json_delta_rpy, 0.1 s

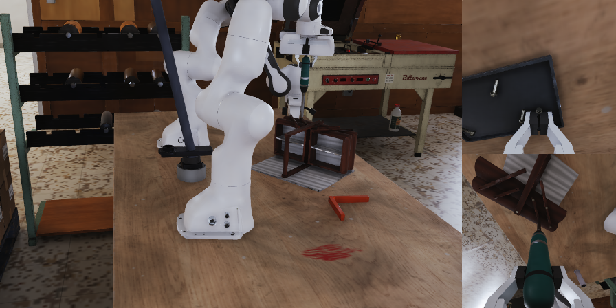R 450 130 377, 1 0 -100, -92 39 -1, 31. L 569 542 15, 0 0 -100, -26 -97 0, 2. Camera -231 -1581 674, 22 91 -34, 98 -22 3

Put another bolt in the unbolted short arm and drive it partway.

{"right": {"position": {"x": 0.1, "y": -0.7, "z": 0.0}, "rotation": {"roll": -0.4, "pitch": 0.1, "yaw": 7.8}, "grip": 0.00}, "left": {"position": {"x": 0.1, "y": -0.2, "z": 0.0}, "grip": 0.00}}
